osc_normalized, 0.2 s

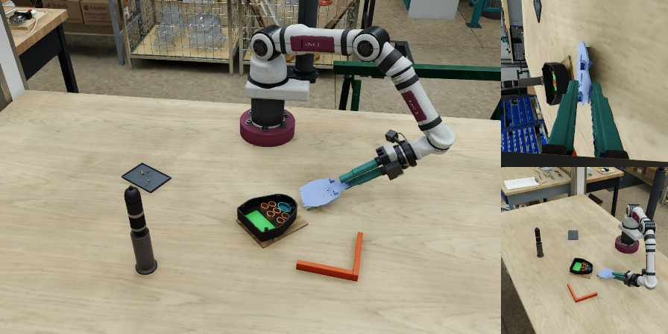R 286 230 52, 19 -86 -47, -10 46 -88, 14. Camera 1242 121 795, -79 -11 -60, -14 99 0

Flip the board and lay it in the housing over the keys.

[-0.005, 0.021, -0.070, 0.000, 0.000, 0.000, 0.65]
